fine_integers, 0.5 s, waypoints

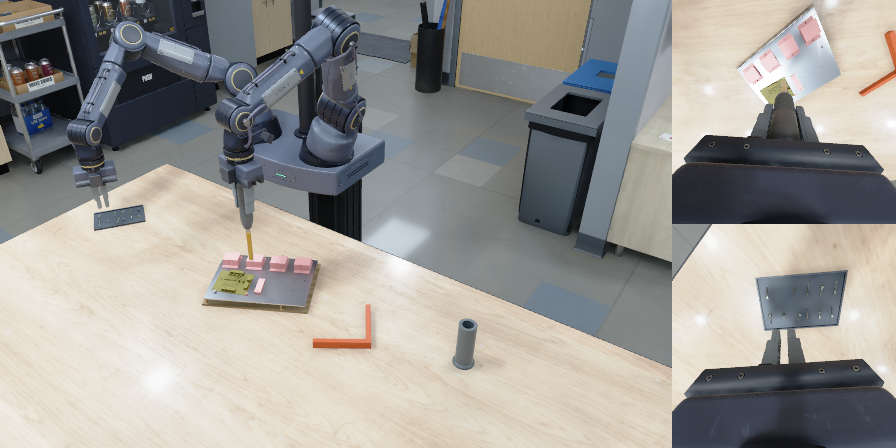R 548 -310 78, -1 0 -100, -83 56 0, 9. L 512 243 245, 1 0 -100, 18 98 0, 31. Base. Camera 1390 1178 1007, -67 -51 -54, -59 80 -2
54845,-31041,7756,14715,-27686,-32,942,51165,24349,24511,2777,31174,51,3117,0,0,0

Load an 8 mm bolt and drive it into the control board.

54871,-31055,7717,14722,-27679,-40,971,51190,24337,24572,2777,31180,32,0,2255,4263,1
